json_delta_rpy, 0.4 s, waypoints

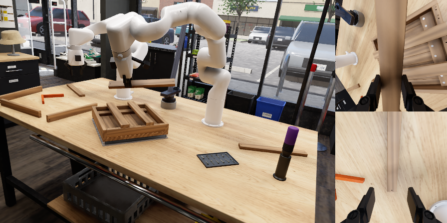R 208 -621 150, 0 0 -100, -93 36 0, 58. L 469 41 260, -49 -16 -86, 71 49 -50, 37. Camera 1324 738 522, -82 -46 -34, -51 85 9

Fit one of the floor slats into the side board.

{"right": {"position": {"x": 0.1, "y": 0.1, "z": 0.0}}, "left": {"position": {"x": 4.1, "y": -52.5, "z": -25.3}, "rotation": {"roll": -4.0, "pitch": -14.5, "yaw": -20.9}, "grip": 0.00}}
